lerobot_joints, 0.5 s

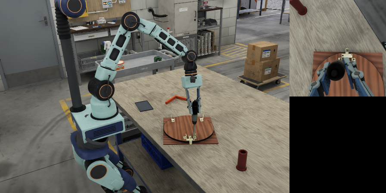R joints -8 28 -29 106 -7 49 91, 464 -203 950, -8 -30 -95, -97 24 0, 30. Torso joints 331. Base. Camera -314 -1274 1635, 38 83 -41, 90 -44 -6
{"j1.pos": -8.4, "j2.pos": 27.6, "j3.pos": -29.0, "j4.pos": 105.6, "j5.pos": -6.7, "j6.pos": 48.9, "j7.pos": 90.5, "grip.pos": 22, "t1.pos": 331.3, "forward.pos": 0.0, "left.pos": 0.0, "turn_left.pos": 0.0}

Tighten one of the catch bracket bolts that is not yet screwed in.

{"j1.pos": -8.5, "j2.pos": 27.5, "j3.pos": -29.1, "j4.pos": 105.7, "j5.pos": -6.8, "j6.pos": 48.7, "j7.pos": 90.7, "grip.pos": 11, "t1.pos": 331.3, "forward.pos": 0.0, "left.pos": 0.0, "turn_left.pos": 0.0}
